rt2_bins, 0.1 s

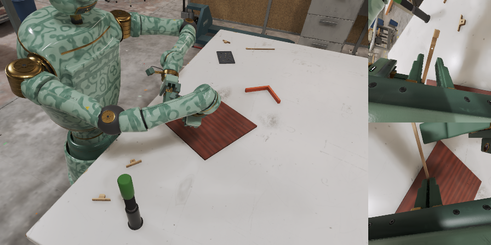R 543 11 140, -48 32 -82, -30 81 50, 3. L 468 -8 166, 29 -81 -50, -48 33 -81, 24. Base. Camera 861 -652 792, -32 66 -68, 90 44 0

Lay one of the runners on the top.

0 128 128 128 128 128 128 255 129 127 127 128 128 128 199 128 128 128
